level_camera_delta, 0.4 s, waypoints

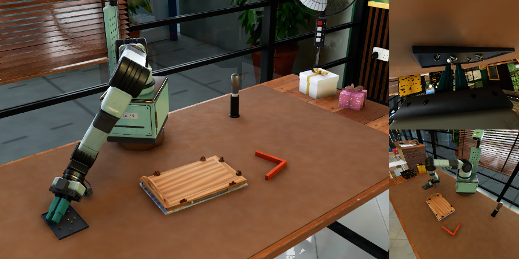R -452 852 1111, -33 54 -77, 92 0 -39, 12. Camera 875, -1 45 89, 100 2 0

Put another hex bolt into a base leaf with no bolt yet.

R499501499500500500495
